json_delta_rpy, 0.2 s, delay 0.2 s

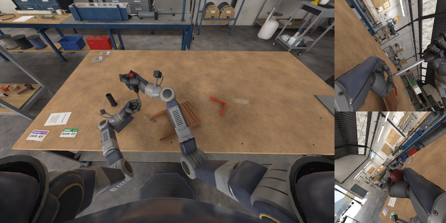R 506 222 358, -23 97 1, 97 23 5, 0, tips 34 65 101, 20 39 67, 6 38 67, -9 33 63, -22 32 60. L 521 153 169, -1 -98 19, -100 1 0, 0, tips 18 -41 106, 19 -53 108, 7 -45 63, -10 -43 56, -22 -42 51. Base. Head 0 55. Camera 106 1 698, 57 0 -82, 0 -100 0

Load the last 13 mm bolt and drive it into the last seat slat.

{"right": {"position": {"x": 0.2, "y": 0.1, "z": -2.9}}, "left": {"grip": 0.01}}
